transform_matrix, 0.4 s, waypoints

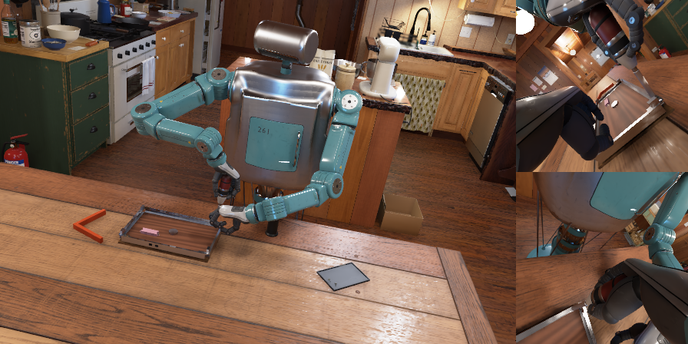R 327 -136 146, 10 -14 -99, -48 86 -17, 25, tips 16 25 124, 24 66 125, 6 66 124. L 443 -119 74, -1 -42 -91, 1 91 -42, 2, tips 17 -34 106, 18 -60 108, 7 -44 74. Base. Camera 1664 115 911, -89 -9 -44, -16 98 12
right matrix: -0.870 -0.483 0.098 0.327 -0.492 0.859 -0.139 -0.136 -0.017 -0.170 -0.985 0.146; gripper: 0.025; thumb: 0.016 0.025 0.124; index: 0.024 0.066 0.125; middle: 0.006 0.066 0.124
left matrix: -1.000 0.015 -0.009 0.443 0.017 0.908 -0.418 -0.119 0.002 -0.418 -0.908 0.074; gripper: 0.002; thumb: 0.017 -0.034 0.106; index: 0.018 -0.060 0.108; middle: 0.007 -0.044 0.074
base: 0.000 0.000 0.000

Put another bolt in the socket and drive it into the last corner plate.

right matrix: -0.869 -0.457 0.192 0.317 -0.495 0.814 -0.305 -0.117 -0.017 -0.360 -0.933 0.140; gripper: 0.011; thumb: 0.020 0.058 0.111; index: 0.022 0.053 0.121; middle: 0.006 0.053 0.119
left matrix: -1.000 0.014 -0.009 0.443 0.017 0.908 -0.418 -0.119 0.003 -0.418 -0.908 0.073; thumb: 0.017 -0.035 0.106; index: 0.018 -0.059 0.108
